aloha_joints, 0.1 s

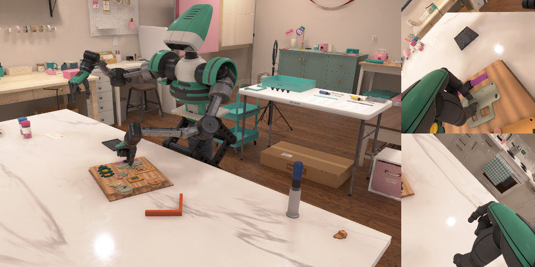R joints 61 60 -30 109 65 -86 22, 541 -286 276, 0 0 -100, 98 19 0, 46, tips 15 5 124, 15 88 125, 6 43 74, -10 40 66, -21 39 60. L joints 51 19 -36 70 77 -89 -75, 522 65 37, -2 -7 -100, 23 97 -7, 1, tips 15 -35 123, 16 -56 125, 7 -44 66, -10 -42 58, -22 -41 53. Torso joints 230. Base. Camera 1407 1309 713, -70 -63 -34, -68 74 2
[0.893, 0.327, -0.632, 1.224, 1.341, -1.560, -1.313, 0.01, 0.015, -0.035, 0.123, 0.016, -0.056, 0.125, 0.007, -0.044, 0.066, -0.010, -0.042, 0.058, -0.022, -0.041, 0.053, 1.065, 1.053, -0.530, 1.896, 1.136, -1.493, 0.384, 0.48, 0.015, 0.005, 0.124, 0.015, 0.088, 0.125, 0.006, 0.043, 0.074, -0.010, 0.040, 0.066, -0.021, 0.039, 0.060, 0.230, 0.000, 0.000, 0.000]

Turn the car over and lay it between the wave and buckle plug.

[0.893, 0.326, -0.632, 1.224, 1.342, -1.560, -1.313, 0.13, 0.015, -0.026, 0.124, 0.015, -0.064, 0.125, 0.006, -0.044, 0.072, -0.010, -0.041, 0.064, -0.021, -0.040, 0.056, 1.066, 1.052, -0.531, 1.894, 1.135, -1.495, 0.383, 0.48, 0.015, 0.005, 0.124, 0.015, 0.088, 0.125, 0.006, 0.043, 0.074, -0.010, 0.041, 0.066, -0.021, 0.039, 0.059, 0.230, 0.000, 0.000, 0.000]
